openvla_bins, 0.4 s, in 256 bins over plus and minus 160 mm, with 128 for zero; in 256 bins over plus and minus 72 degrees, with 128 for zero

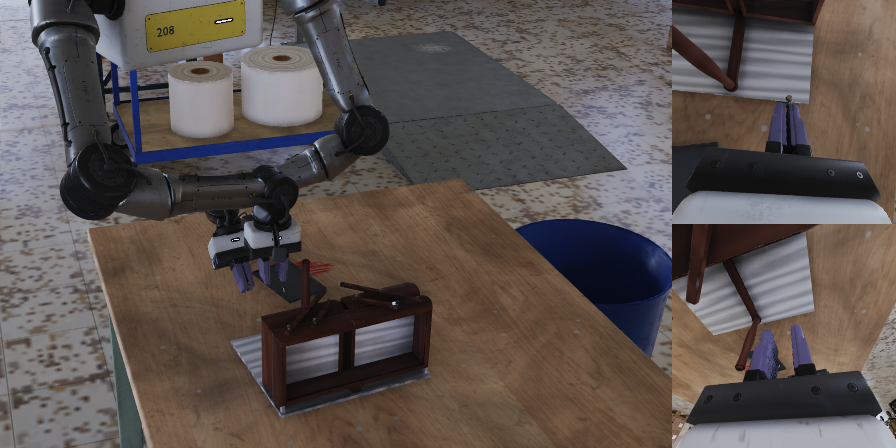R -118 91 1956, -2 88 47, -94 15 -32, 20. L -179 120 2081, 32 92 -24, -92 23 -33, 2. Base. Camera 1174, 2 -89 -46

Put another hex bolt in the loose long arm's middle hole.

128 128 128 128 128 128 54 156 129 88 90 136 122 10 128 128 128
